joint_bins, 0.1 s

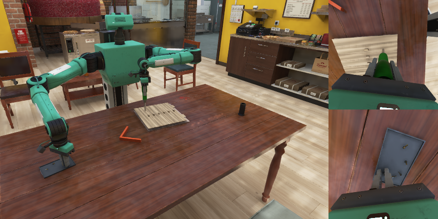R joints 77 64 -90 68 -91 77 -118, 625 -592 19, 0 1 -100, -84 -54 0, 9. L joints 96 22 -93 130 94 -86 -6, 354 23 165, 0 1 -100, -91 41 1, 37. Torso joints 557. Base. Camera 1598 -678 747, -73 51 -45, 57 82 1

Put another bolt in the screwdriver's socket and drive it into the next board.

127 127 128 127 128 127 128 22 128 128 128 128 128 128 128 0 128 128 128 128
